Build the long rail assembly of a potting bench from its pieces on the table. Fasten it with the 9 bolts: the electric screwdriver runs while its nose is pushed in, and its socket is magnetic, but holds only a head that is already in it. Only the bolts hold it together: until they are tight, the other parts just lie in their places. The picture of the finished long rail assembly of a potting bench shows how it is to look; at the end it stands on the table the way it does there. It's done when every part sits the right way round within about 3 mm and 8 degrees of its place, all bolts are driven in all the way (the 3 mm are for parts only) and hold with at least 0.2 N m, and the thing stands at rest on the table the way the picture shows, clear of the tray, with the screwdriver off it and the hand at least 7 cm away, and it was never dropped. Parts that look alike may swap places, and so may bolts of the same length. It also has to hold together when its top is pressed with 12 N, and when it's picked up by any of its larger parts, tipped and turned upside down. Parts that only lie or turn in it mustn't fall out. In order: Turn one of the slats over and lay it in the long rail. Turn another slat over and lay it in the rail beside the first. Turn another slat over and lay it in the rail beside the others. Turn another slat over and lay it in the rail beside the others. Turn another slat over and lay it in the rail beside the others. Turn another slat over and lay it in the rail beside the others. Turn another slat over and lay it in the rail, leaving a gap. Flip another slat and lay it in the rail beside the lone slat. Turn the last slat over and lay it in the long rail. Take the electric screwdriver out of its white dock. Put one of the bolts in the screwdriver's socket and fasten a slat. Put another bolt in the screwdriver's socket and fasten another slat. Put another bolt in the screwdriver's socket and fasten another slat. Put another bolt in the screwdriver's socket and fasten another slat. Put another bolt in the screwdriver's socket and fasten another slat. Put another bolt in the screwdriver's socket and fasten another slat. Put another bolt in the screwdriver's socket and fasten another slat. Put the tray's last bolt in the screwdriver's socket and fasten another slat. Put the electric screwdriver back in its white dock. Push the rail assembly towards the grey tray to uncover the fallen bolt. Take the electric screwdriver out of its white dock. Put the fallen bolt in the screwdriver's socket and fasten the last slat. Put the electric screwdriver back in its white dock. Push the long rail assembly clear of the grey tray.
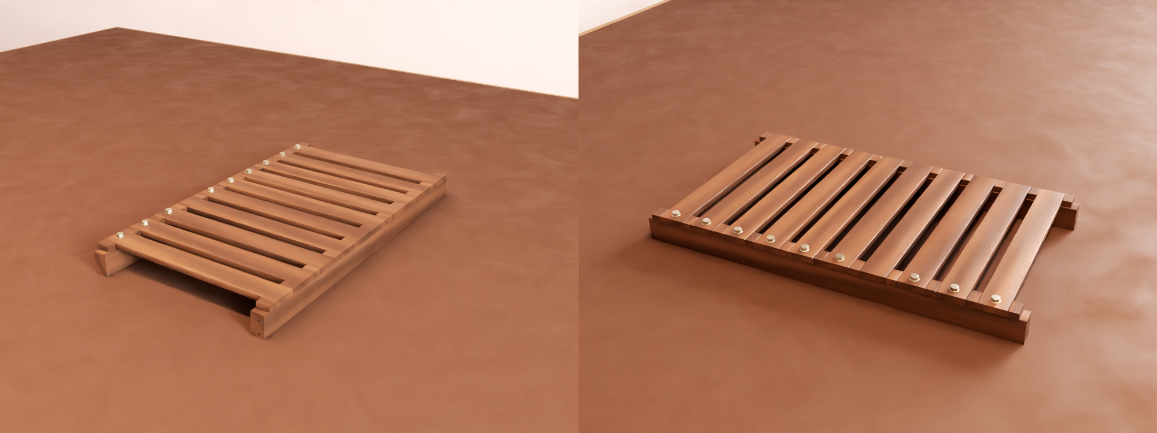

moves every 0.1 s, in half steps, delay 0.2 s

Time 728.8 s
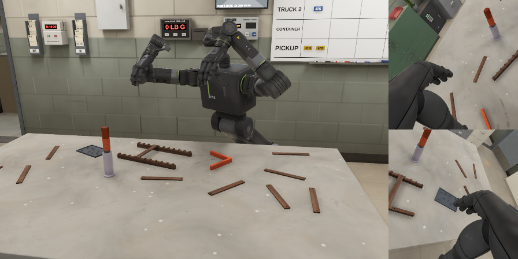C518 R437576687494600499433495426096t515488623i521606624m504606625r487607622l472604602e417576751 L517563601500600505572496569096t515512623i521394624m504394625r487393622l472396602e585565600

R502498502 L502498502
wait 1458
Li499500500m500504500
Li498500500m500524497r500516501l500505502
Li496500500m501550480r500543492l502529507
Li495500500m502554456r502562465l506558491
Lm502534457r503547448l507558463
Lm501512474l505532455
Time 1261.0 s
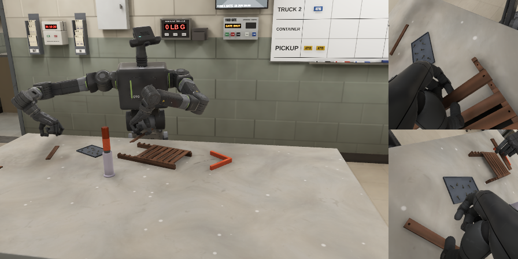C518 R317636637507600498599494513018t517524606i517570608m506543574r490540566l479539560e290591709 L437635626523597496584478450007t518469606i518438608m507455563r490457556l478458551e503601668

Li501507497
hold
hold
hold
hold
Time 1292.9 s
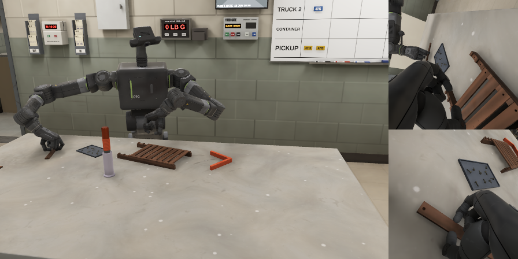C518 R315656637506600497599494513007t518532606i518563607m506544563r490542557l479541551e291596709 L445632626481592466583497444015t517474606i517431608m507457574r490460566l479461560e525614684

R516448498506502499500t500507497 L524478505488504517500
R541432495513508495500 L524478505488504517500
R567432492521514494500 L524478503488504519500
R584444488527518493500 L526478503488504519500
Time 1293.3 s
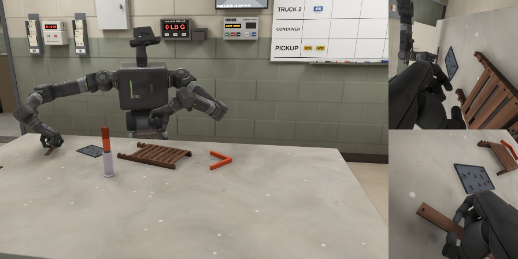C518 R317649637506600498599494512008t517531606i518563608m506545563r490542556l479541551e291595708 L449627627468585458581502442016t517475606i517431608m507457574r490460566l479461560e530617689

R594458485529518491500e526526447 L524478503488504517500
R600462486529520491500 L522478503488504517500
R600460488531520492500 L520478504488506519500
R598460487531520492500 L522480505488504519500
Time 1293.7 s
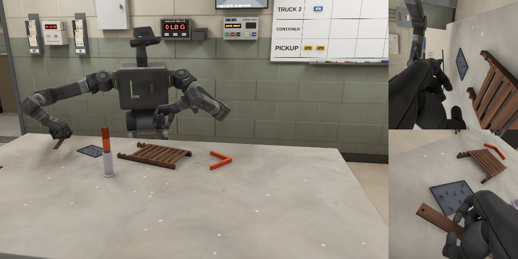C518 R333639635512598515599488499007t517531606i518563608m506545563r490542556l479541551e295599700 L453621627456576452579507439016t517475606i517431608m507457574r490460566l479461560e534619695

R600460486529520491500 L522480505488504517500
R600462486529522491500 L522480505488504517500e510508519
R598464487529522491500 L522478503488504519500
R598466489531520490500 L522478503488504519500
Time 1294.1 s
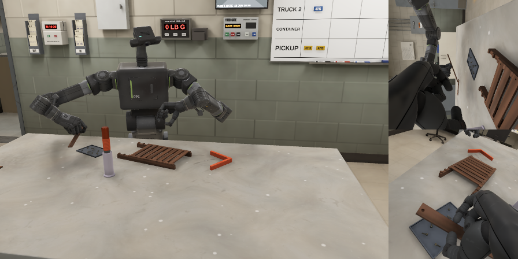C518 R354631634521592534597484482007t517531606i518563608m506545563r490542556l479541551e302604689 L457616627446566448576511436016t517475606i517431608m507457574r490460566l479461560e536622699

R600464492531520490500e537510460 L520480502488506519500
R598464489529522491500 L520480502488506517500
R596462489529522491500 L520480502488504517500t500501500i500499500
R594462489529520491500 L520480504488504517500
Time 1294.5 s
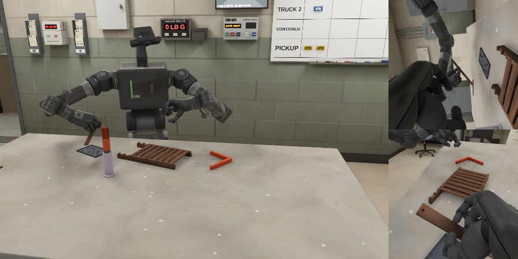C518 R375624633533580550592484464007t517531606i518563608m506545563r490542556l479541551e310607679 L461611628436553444572515432016t517475606i517431608m507457574r490460566l479461560e537624703

R594464489529520491500 L520482504488504519500
R596464489529522489500 L520480502488504519500
R598462491529522489500i501493496e540504470 L518480502488504517500
R596462491529520491500 L518480502488504517500
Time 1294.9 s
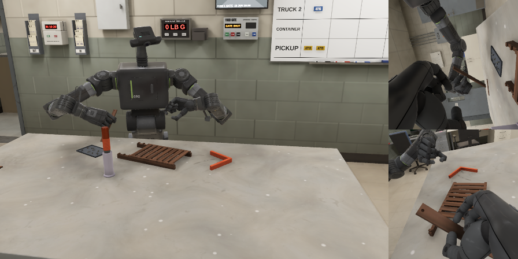C518 R395617632545566560585489449007t517531606i518563608m506545563r490542556l479541551e319609672 L465606628428539442567518428017t517476606i517430608m507457574r490460566l479461560e536627705

R596462491529520491500 L518480502488504519500
R596464491531522492500 L518478502488504519500
R594466491529522491500 L518478502488504517500
R596464491529522489500e547496475 L518480502486504516500e492506497
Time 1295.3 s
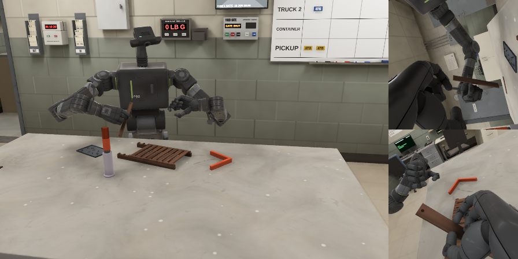C518 R417608631558549565576497435008t517531606i518563607m506545563r490542556l479541551e328609665 L469601628423524442563520425018t517476606i517430608m507457574r490460566l479461560e534630706

R598464491531522490500 L518480502486504516500
R596462491531522492500 L516480500488504517500
R595462493529520491500 L507482495490504515500
R595460495529520491500 L486484486493504511500
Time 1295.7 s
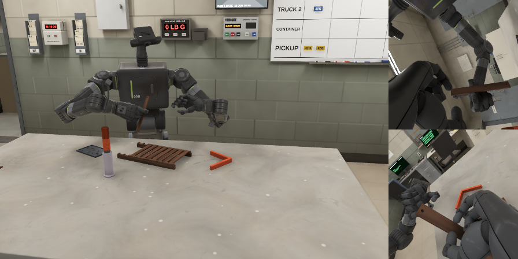C518 R439600630570530565566508425007t517531606i518563607m506545563r490542556l479541551e338609660 L473596629419509442558520421018t517476606i517430608m507457574r490460566l479461560e532632706

R585464496525520493500 L474488483495502505500
R563472497519516494500e536480484 L473494487
R538482498513510495500 L481496494
R516490500
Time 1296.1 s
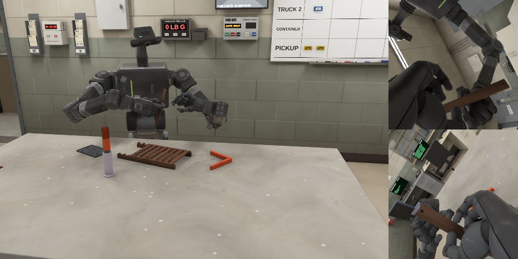C518 R460591629580513559556521420007t517531606i518563607m506545563r490542556l479541551e350607655 L472593626417499444554520419018t517476606i517430608m507457574r490460566l479461560e528633702

hold
R496498502500502500500
hold
R498498502
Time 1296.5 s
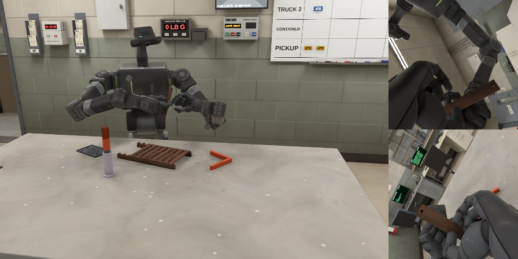C518 R465589629582508556553525419007t517531606i518563607m506545563r490542556l479541551e353605654 L470593625417499444555520419018t517476606i517430608m507457574r490460566l479461560e527633701

hold
hold
hold
L498498502
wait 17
L496498500500500502500
Ri501494497 L487498494495500505500
L477500489493498509500
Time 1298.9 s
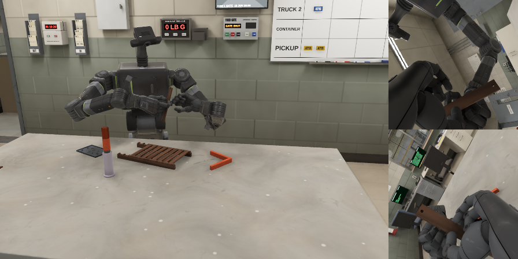C518 R465589629583508555552525418007t517531606i518563607m506545563r490542556l479541551e352605654 L470593625417499444555520419018t517476606i517430608m507457574r490460566l479461560e527633701

L473500487491498511500
L473500487491498511500
L475498489e468512484
L479496489
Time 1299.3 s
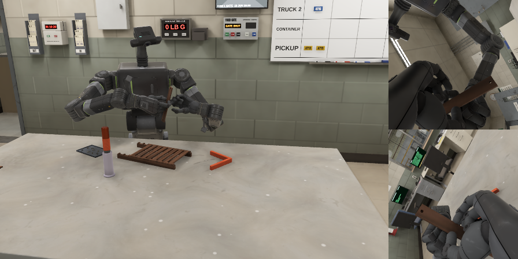C518 R465589629583508555552525418007t517531606i518563607m506545563r490542556l479541551e352605654 L467593623418492444554520418018t517476606i517430608m507457574r490460566l479461560e523635699

L485494492
L491496495
L494498499
hold
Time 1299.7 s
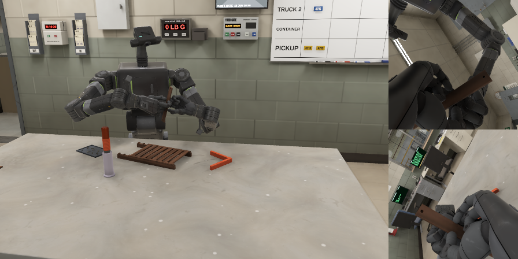C518 R465589629583508555552525418007t517531606i518563607m506545563r490542556l479541551e352605654 L463592620418488443554519418018t517476606i517430608m507457574r490460566l479461560e518637696

hold
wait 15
Rt500507497 Lt500495500i500505500
hold
Li500505500
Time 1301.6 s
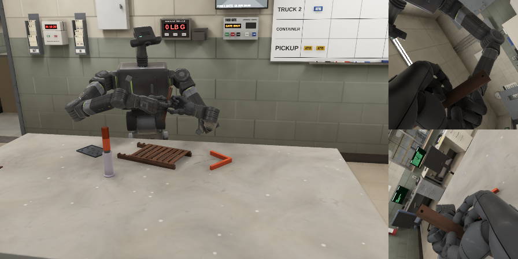C518 R465589629583508555552525418007t517531606i518563607m506545563r490542556l479541551e352605654 L462592620418488443554519418017t517476606i517430608m507457574r490460566l479461560e518637696

Li501505500
Lt500499500i501505500
Lt500498500i500501500
Lt500501500i500501499
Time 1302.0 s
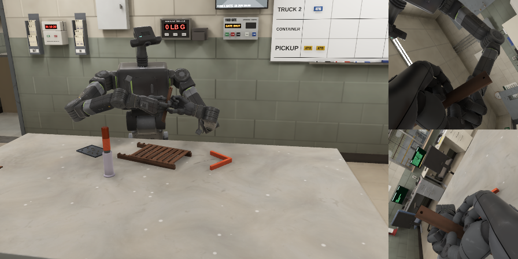C518 R465589629583508555552525418007t517531606i518563607m506545563r490542556l479541551e352605654 L462592620418488443554519418009t517471606i518437608m507457574r490460566l479461560e518637696

Lt500499499i500503498m500500499r500500499l500500499
Lt500497498i501506497m500500497r500500497l500500497
Lt500496498l501500497
Lt501495498i501506498m500500497r500500497
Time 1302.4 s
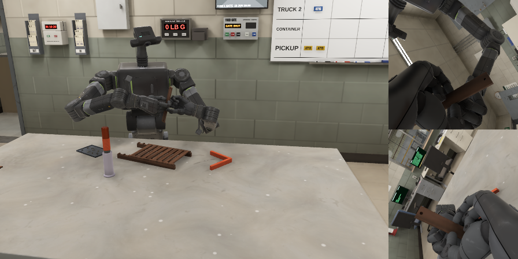C518 R465589629583508555552525418007t516532606i518563607m506545563r490542556l479541551e352605654 L462592620418488443554519418009t517471606i518438607m507457574r490460565l479461559e518637696

Lt501496499m500500497r500500497l501499497
Lm500500497
Lm500500497r500500497l500500498
Lm500500497r500499497l500500498
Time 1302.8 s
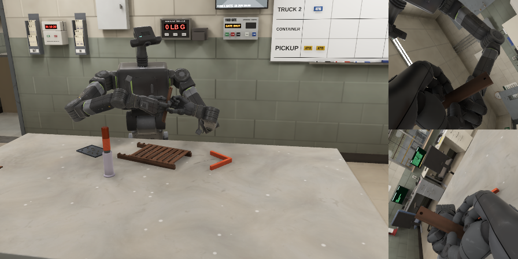C518 R465589629583508555552525418007t516531606i518563607m506545563r490542556l479541551e352605654 L462592620418488443554519418007t518469606i518438608m507457570r490460561l480460555e518637696

Lm500500497l500500498
Lt500497498m500500497r500499498
Lm500500497r500499498l500499499
Lm500499498
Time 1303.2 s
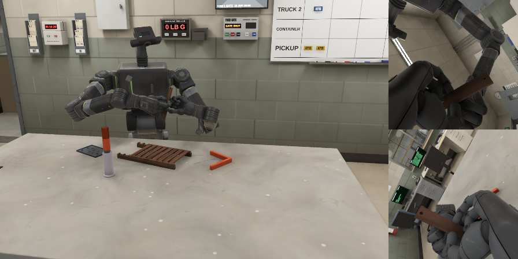C518 R465589629583508555552525418007t516531606i518563607m506545563r490542556l479541551e352605654 L462592620418488443554519418007t518469606i518438608m507457566r490459558l479460553e518637696

Ll500499499
Lm500499499r499499499
Lm500499499l499499499
Rt501507497 Lr500499499
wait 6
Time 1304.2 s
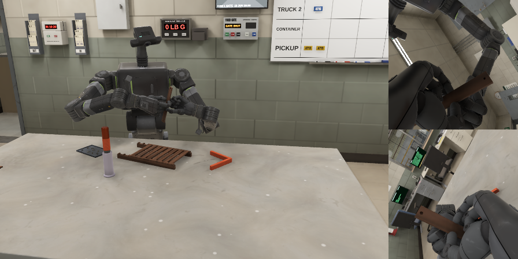C518 R465589629583508555552525418007t517531606i518563607m506545563r490542556l479541551e352605654 L462592620418488443554519418007t518469606i518438608m507455563r490457556l478458551e518637696

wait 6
Lt499497498
hold
hold
Rt501506497
Rt500502499i500498499
Rt500499500i500501500
hold
Rt500498500i500502500
Rt500494501i499505500m500499503r500499502l500499502
Rt500493500i499506500m500499506r500499504l500499503
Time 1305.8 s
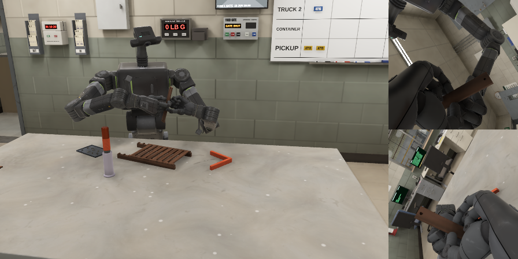C518 R465589629583508555552525418009t516531606i518564607m506545563r490542556l479541551e352605654 L462592620418488443554519418007t517469606i518438608m507455563r490457556l478458551e518637696

Rt500495500r501497505l501497504
Rm500500506r500499506l501499505
Rm500500506
R498498502r500501503l500500503
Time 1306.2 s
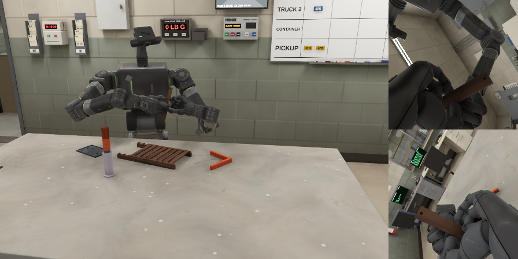C518 R465589629583508555552525418018t516524606i517570607m506544568r490540561l479539555e352605654 L462592620418488443554519418007t517469606i518438608m507455563r490457556l478458551e518637696

R487498492r500500502 L504498504
R472498483m500500501r500500502l500500502 L507498509
R462498477 L509498511
R462496477 L509498511
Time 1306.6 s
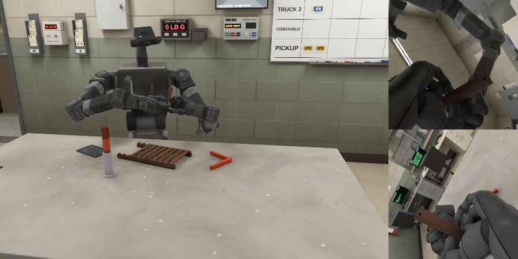C518 R464589628583508555552525418018t517524606i517570607m506544574r490540565l479539559e352605654 L463592620418488443554519418007t517469606i518438608m507455563r490457556l478458551e518637696

R465496486496498504500 L503502508502498496500
R466496496491496507500 L493510507507498489500
R457496503484494512500 L483516506514496482500
R447498508480492516500 L477520507519494474500
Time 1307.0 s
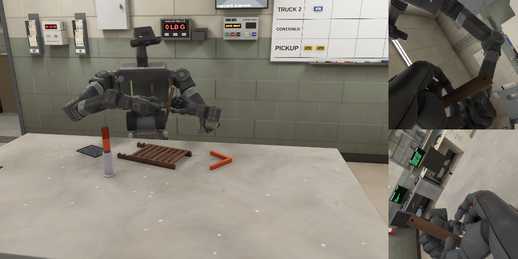C518 R456589624582510556552524418018t517524606i517570607m506544574r490540566l479539560e349606655 L464593622419490443555519419007t517469606i518438608m507455563r490457556l478458551e519637698

R437496509476492519500e457470505 L475526511522492470500
R435498508473492521500 L475526511522492468500
R435496508473490521500 L473526509524494469500
R435494508473490521500 L473526507524494469500
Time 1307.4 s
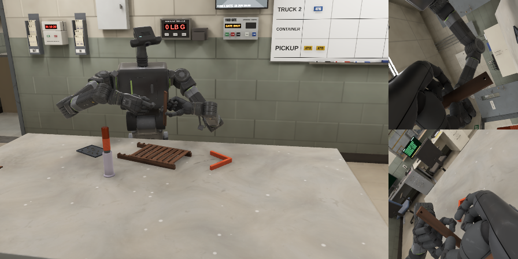C518 R444590624577528557554518418018t517524606i517570607m506544574r490540566l479539560e342601656 L459600623422514439562519424007t517469606i518438608m507455563r490457556l478458551e524636700

R435494508473490521500 L473528507522492468500
R435496508473490521500 L473528507522492468500
R437498509473490521500e466470514 L473528507522492470500
R437496509473490521500 L471530507524492471500
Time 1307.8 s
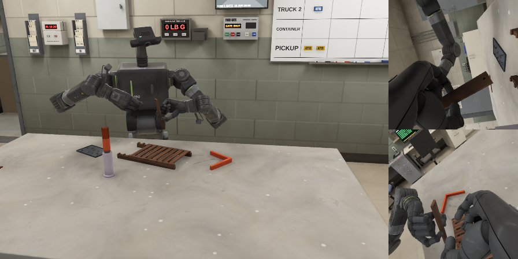C518 R430590625567550554557511419018t517524606i517570607m506544574r490540566l479539560e334595658 L453608623431541440570516431007t517469606i518438608m507455563r490457556l478458551e529631699

R436496513473490521500 L471528507524492469500
R438498515475490521500 L469528506524492469500
R438498513475492521500 L469526508522494468500
R438498513473492521500 L469528510522494468500
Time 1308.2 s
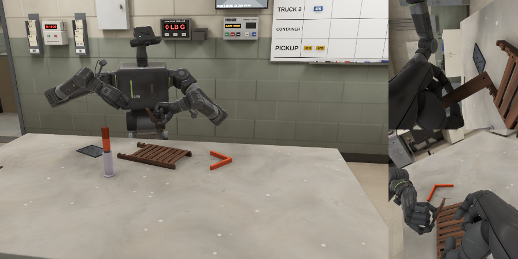C518 R414591626553571546562504422018t517524606i517570607m506544574r490540566l479539560e324589663 L447618624449567447578511438007t517469606i518438608m507455563r490457556l478458551e529624694

R436498513473490521500 L471528509524492469500
R436498513473490521500 L473530507524492469500
R436496513473490521500 L471532505524492469500
R436496513473490521500e466480528 L469532504522492470500
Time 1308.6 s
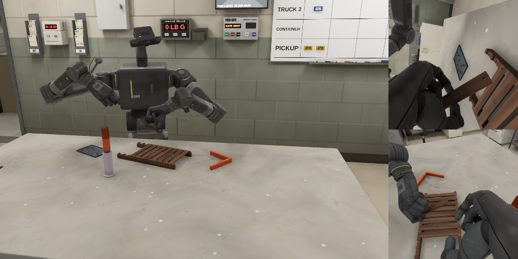C518 R402591627541584535566500425018t517524606i517570607m506544574r490540566l479539560e319586666 L443625626466583456582503443007t517469606i518438608m507455563r490457556l478458551e527620688

R438500513475490521500 L469530506522492470500
R440502515475492521500 L471530507522494468500t500497499
R442502515475492521500 L471530507524494469500
R442498513473490521500 L471530505524492471500
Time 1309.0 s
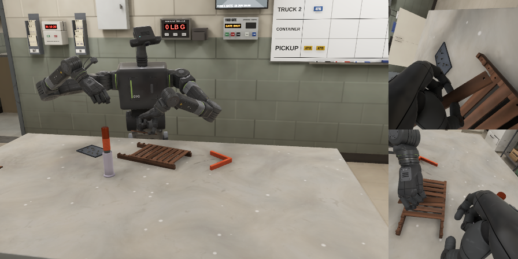C518 R387592628525595521571496430018t517524606i517570607m506544574r490540566l479539560e312583672 L437634627488595470585494447007t517469606i518438608m507455563r490457556l478458551e519615680

R442498511473490521500 L471530505522492470500i501507497
R442498511475492521500 L473532505520492470500
R452500511480494518500 L477528503517494474500
R469500508486494513500 L484520502514496482500i501506497
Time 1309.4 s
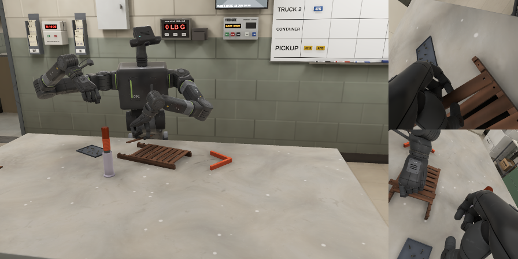C518 R374592629510599503576494435018t517524606i517570607m506544574r490540566l479539560e305582679 L433642628511598486585484450007t517469607i518438608m507455563r490457556l478458551e508611673

R485498504493496507500 L494508503507498491500
hold
R502496502
hold
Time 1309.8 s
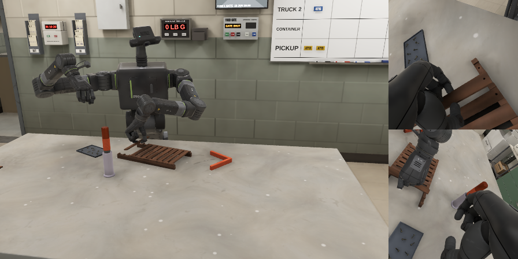C518 R367592630502600494579495439018t517524606i517570607m506544574r490540566l479539560e301581684 L430646629523597495584478450007t517469607i518438608m507455563r490457556l478458551e499609669

L500498502500500500500
hold
hold
hold
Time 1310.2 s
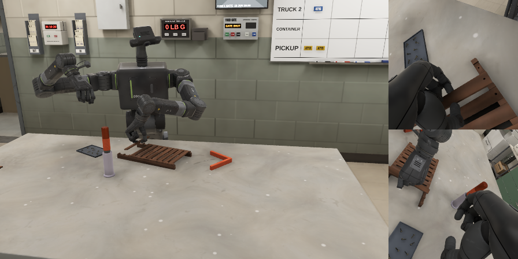C518 R367592630502600494579495439018t517524606i517570607m506544574r490540566l479539560e301581684 L430646629523597495584478450007t517469607i518438608m507455563r490457556l478458551e499609669

hold
hold
Lt500496498
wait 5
Li501506498
hold
hold
Li501506497
hold
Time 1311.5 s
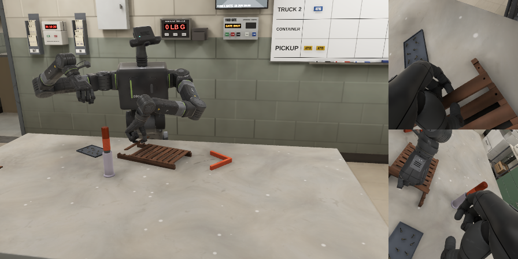C518 R367592630502600495579495439018t517524606i517570607m506544574r490540566l479539560e301581684 L430646629523597495584478450008t517469607i518438608m507455563r490457556l478458551e499609669

hold
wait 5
Lt501496497
hold
hold
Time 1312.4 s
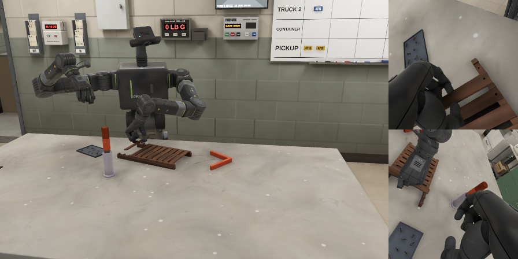C518 R367592630502600495579495439018t517524606i517570607m506544574r490540566l479539560e301581684 L430646629523597495584478450007t517469607i518438608m507455563r490457556l478458551e499609669

Lt500497498
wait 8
Lt499497498
hold
hold
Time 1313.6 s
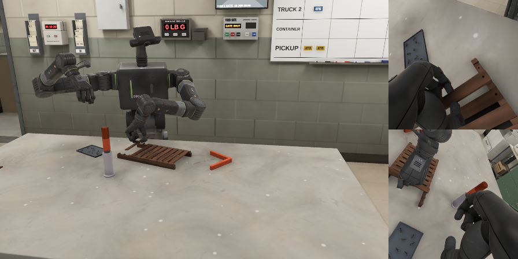C518 R367592630502600495579495439018t517524606i517570607m506544574r490540566l479539560e301581684 L430646629523597495584478450007t518469606i518438608m507455563r490457556l478458551e499609669

hold
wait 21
Lt499498499
hold
hold
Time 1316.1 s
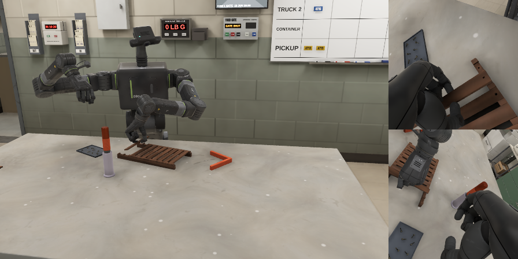C518 R367592630502600495579495439018t517524606i517570607m506544574r490540566l479539560e301581684 L430646629523597495584478450007t517469606i518438608m507455563r490457556l478458551e499609669

Lt500497498
hold
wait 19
L500504502496498500500
L498514504492496499500
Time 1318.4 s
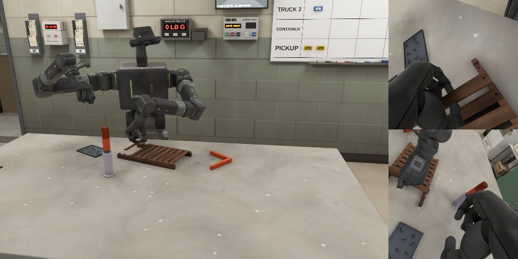C518 R367592630502600495579495439018t517524606i517570607m506544574r490540566l479539560e301581684 L430646629523597495584478450007t517469606i518438608m507455563r490457556l478458551e499609669

L498524504488494497500
L498528504488494497500
L498528504492494497500
L500522504496498500500e506506503
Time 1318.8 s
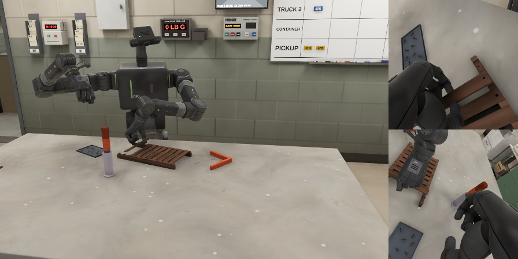C518 R367592630502600495579495439018t517524606i517570607m506544574r490540566l479539560e301581684 L430650629525596490585474455007t517469606i518438608m507455563r490457556l478458551e500610670

L500512504
Li501507497
L498500502
L496500504
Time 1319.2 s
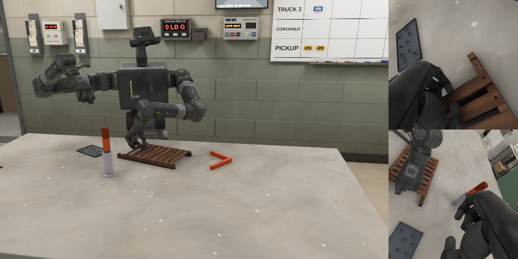C518 R367592630502600495579495439018t517524606i517570607m506544574r490540566l479539560e301582684 L429653629525596488586472456007t517469606i518438608m507455563r490457556l478458551e501612670

hold
L495500505500500502500
L495500505502500504500
L500500504504500504500t501495498i501505498
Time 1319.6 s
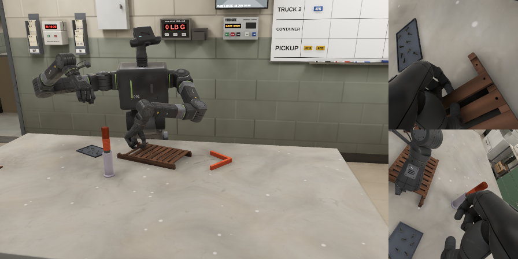C518 R367592630502600494579495439018t517524606i517570607m506544574r490540566l479539560e301582684 L429654629525596488586472457007t517469606i518439608m507455563r490457556l478458551e501612670

L502498502504500504500
hold
L502498502502500500500t500497499i500503500
L502500502504500502500m500500501r500500501l501500501
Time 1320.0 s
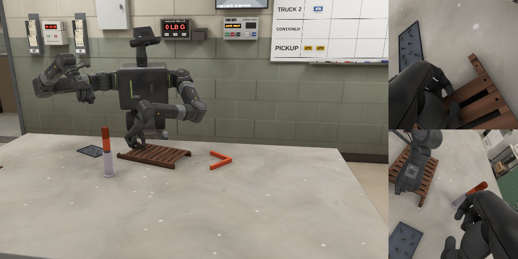C518 R367592630502600495579495439018t517524606i517570607m506544574r490540566l479539560e301582684 L428654630522597490586476456003t518467606i519443606m507455563r490457556l478458551e501613671

L500500502t501496498i501505499
L500500500t501495498i501506498
hold
R502498502 L500502502i501505498r500500499l500500499
